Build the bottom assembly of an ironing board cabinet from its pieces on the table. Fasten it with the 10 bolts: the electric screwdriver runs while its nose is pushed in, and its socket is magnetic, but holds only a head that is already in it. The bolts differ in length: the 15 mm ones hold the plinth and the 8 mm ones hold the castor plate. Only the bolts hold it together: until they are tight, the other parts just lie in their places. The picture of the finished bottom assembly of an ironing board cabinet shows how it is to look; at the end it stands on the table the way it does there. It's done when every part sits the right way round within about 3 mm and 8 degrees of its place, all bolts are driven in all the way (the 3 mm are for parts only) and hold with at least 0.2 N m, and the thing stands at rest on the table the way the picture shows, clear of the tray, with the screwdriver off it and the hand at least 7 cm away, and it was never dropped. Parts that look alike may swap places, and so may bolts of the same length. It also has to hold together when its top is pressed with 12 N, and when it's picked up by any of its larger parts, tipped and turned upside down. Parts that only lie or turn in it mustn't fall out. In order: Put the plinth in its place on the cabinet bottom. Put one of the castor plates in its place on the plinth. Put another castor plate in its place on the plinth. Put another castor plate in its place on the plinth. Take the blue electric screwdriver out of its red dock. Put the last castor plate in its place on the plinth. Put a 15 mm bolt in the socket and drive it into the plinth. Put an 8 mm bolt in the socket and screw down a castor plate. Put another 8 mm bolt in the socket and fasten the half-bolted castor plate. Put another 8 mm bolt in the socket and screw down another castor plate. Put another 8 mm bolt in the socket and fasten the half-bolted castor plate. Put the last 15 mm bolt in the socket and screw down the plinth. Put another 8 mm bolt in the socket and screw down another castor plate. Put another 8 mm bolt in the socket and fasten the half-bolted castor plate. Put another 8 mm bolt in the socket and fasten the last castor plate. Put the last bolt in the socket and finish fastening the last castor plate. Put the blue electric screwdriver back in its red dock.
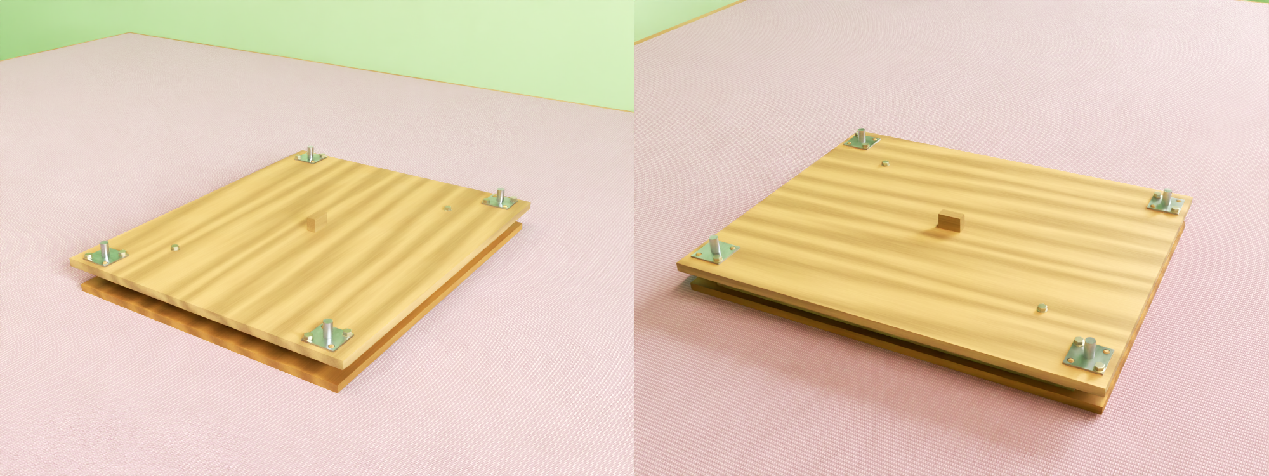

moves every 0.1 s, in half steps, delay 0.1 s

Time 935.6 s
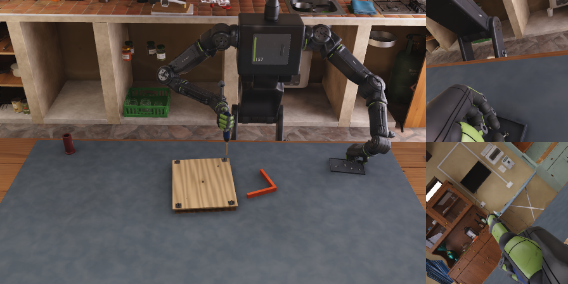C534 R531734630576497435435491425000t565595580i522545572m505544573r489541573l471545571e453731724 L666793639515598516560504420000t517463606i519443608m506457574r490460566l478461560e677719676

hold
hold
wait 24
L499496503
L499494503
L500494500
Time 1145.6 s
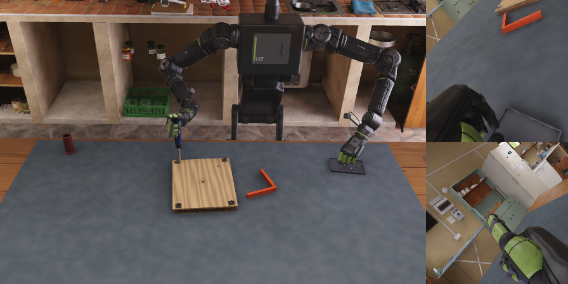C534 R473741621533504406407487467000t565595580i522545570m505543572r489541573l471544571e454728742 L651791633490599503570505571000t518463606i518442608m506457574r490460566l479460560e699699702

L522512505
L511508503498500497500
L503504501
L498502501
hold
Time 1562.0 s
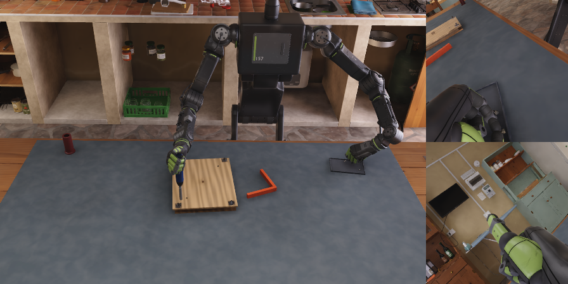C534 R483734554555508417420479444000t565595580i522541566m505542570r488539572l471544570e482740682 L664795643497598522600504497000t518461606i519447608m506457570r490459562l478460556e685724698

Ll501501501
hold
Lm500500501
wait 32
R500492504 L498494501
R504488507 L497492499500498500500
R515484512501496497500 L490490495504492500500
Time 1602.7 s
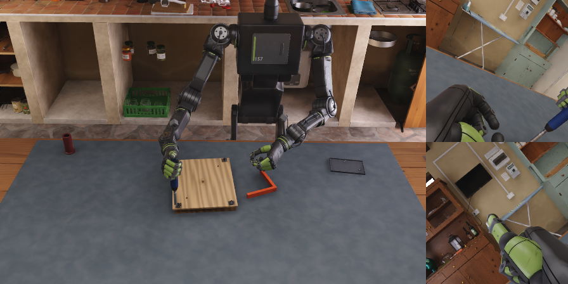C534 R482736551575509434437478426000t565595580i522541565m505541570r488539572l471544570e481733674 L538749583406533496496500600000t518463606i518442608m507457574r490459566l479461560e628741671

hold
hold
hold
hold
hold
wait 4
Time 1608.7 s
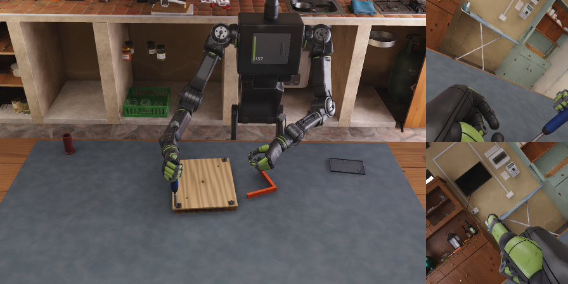C534 R482738551575511434437477425000t565595580i522541565m505542570r488539572l471544570e482733673 L538748583406533495495500600000t518463606i518442608m507457574r490459566l479461560e627741671

hold
hold
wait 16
R504498502
hold
R507498503
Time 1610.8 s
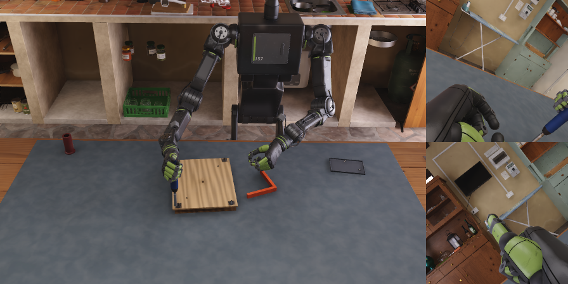C534 R482738551574511434437477425000t565595580i522541565m505542570r488539572l471544570e482733673 L538748583406533495495500600000t518463606i518442608m507457574r490459566l479461560e627741671

R507496503
R507496503
R507498503
hold
R507498503
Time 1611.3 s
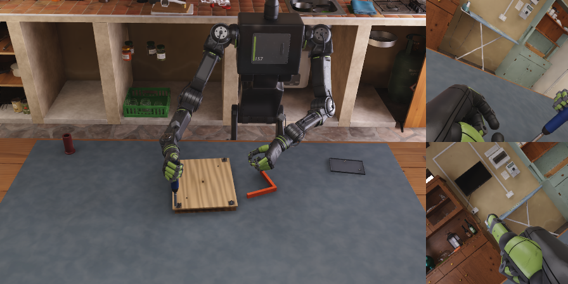C534 R483739551574511434437477425000t565595580i522541565m505542570r488539572l471544570e482734673 L538748583406533495495500600000t518463606i518442608m507457574r490459566l479461560e627741671

hold
R502490503
R499492505
R498494504
hold
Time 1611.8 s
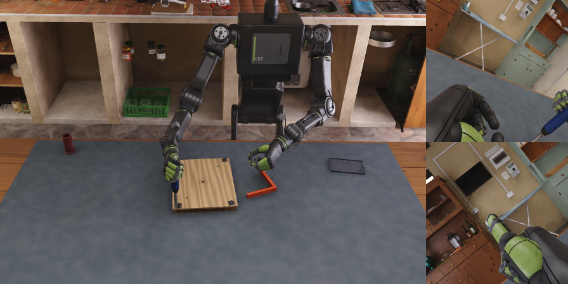C534 R483739552575510434437477425000t565595580i522541565m505542570r488539572l471544570e482734673 L538748583406533495495500600000t518463606i518442608m507457574r490459566l479461560e627741671

R501494502
hold
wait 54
L504498502
L507500503
R502496503 L512504504499502498500
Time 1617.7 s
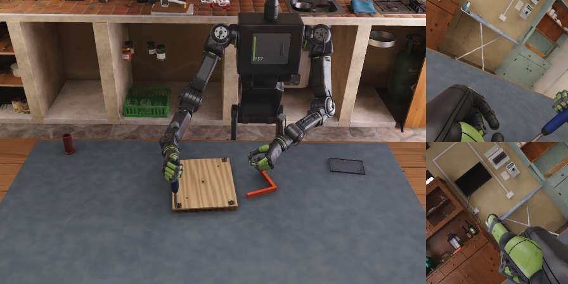C534 R482739551575510434437477426000t565595580i522541565m505542570r488539572l471544570e482734673 L538749582406533495495500600000t518463606i518442608m507457574r490459566l479461560e627741671

R502498503 L518510506501504497500
L528514511500510496500
L541518517499520491500
R504498502 L556520522498530485500
L566520528497538483500
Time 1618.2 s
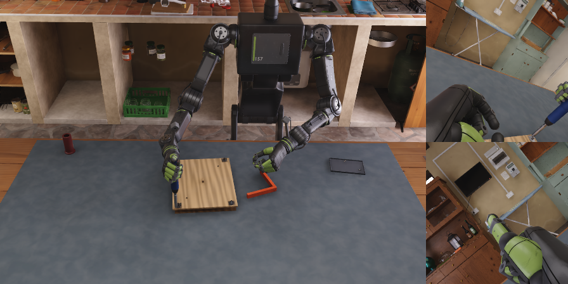C534 R482739552575510434437477426000t565595580i522541565m505542570r488539572l471544570e483734673 L545753585408538505506501600000t518463606i518442608m507457574r490459566l479461560e639737668

R502500503 L570520534495546480500
R499504503 L574518537492550479500
R499506503 L575516538490552480500
R502510503i500500496 L576520540490552480500
R502510503 L576520540487552480500
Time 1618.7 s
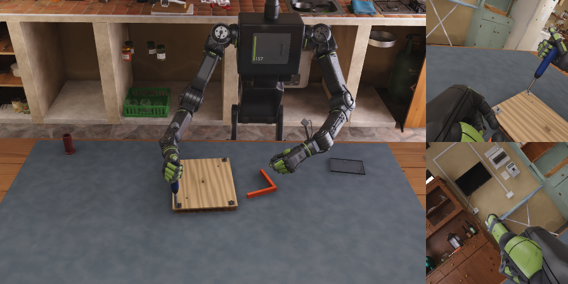C534 R482740551575510434437477425000t565595580i523541565m505542570r488539572l471544570e483733672 L565760595426555538547502588000t518463606i518442608m507457574r490459566l479461560e648731665

R502510503 L573522540486554481500
L572524541484554482500
L570524542481552484500
L571524543480552486500
R500508504 L574522544480552486500
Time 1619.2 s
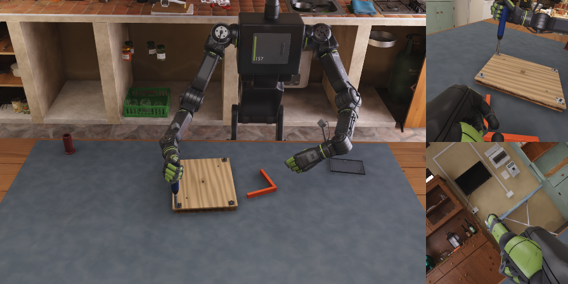C534 R483741551575511434438477425000t565595580i523541565m505542570r488539572l471544570e483733672 L586767606460573556583503556000t518463606i518442608m507457574r490459566l479461560e651725662

L574522544479552489500
L572524545479552492500
L570524546478552495500
L568522545476552496500
L571522543476550498500e534492514
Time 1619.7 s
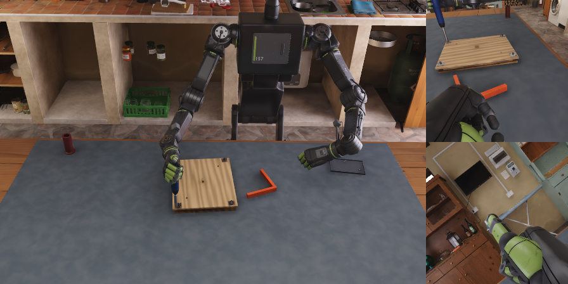C534 R483741551574511434438477425000t565595580i523541565m505542570r488539572l471544570e483733672 L607774618492586550599503510000t518463606i518442608m507457574r490459566l479461560e658724664

L572524545478550502500
L573524547479550504500
R499508503 L574524548478552506500
L576522547477552509500
L576524547478550511500
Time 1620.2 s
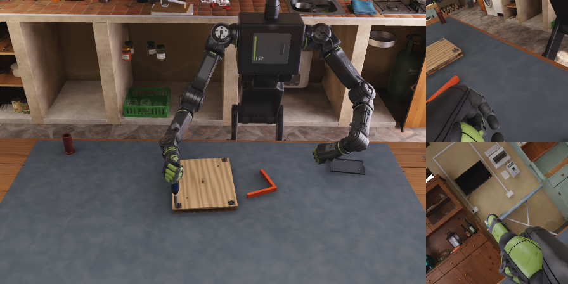C534 R483741551574511434438477425000t565595580i523541565m505542570r488539572l471544570e483733672 L626781628507594532594504467000t518463606i518442608m507457574r490459566l479461560e667723670

L573524547481550511500
R499508505 L572526545482550513500
L566526539485544514500
L559524535488538512500
L543520525491528508500
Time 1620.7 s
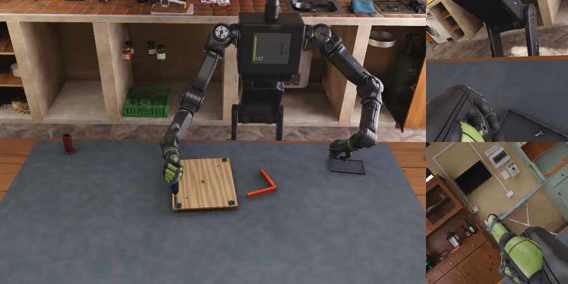C534 R483741551574511434438477425000t565595580i523541565m505542570r488539572l471544570e483733672 L647789640505599510567505426000t518463606i518442608m507457574r490459566l479461560e679721682

L527516517494518506500
R498508504 L512512509498510504500
L502508503
L498504501
R499508505
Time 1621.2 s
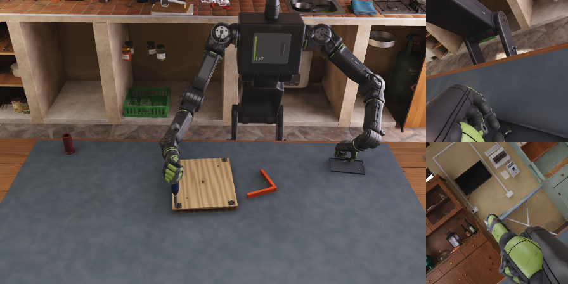C534 R483741551574511434438477425000t565595580i523541565m505542570r488539572l471544570e483733672 L653793642501600506557504418000t518463606i518442608m507457574r490459566l479461560e680721683

hold
hold
hold
hold
hold
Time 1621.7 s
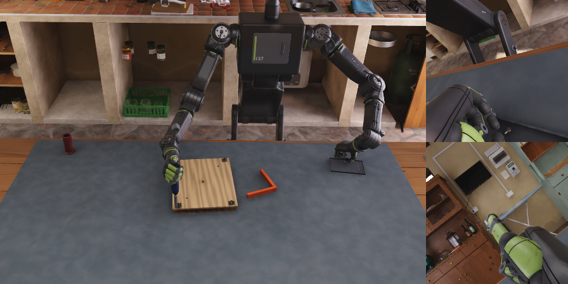C534 R483741551574511434438477425000t565595580i523541565m505541570r488539572l471544570e483733672 L653793642502600506557504418000t518463606i518442608m507457574r490459566l479461560e680721683

hold
Ri500501496m500501495r500501495
L498498501
hold
hold
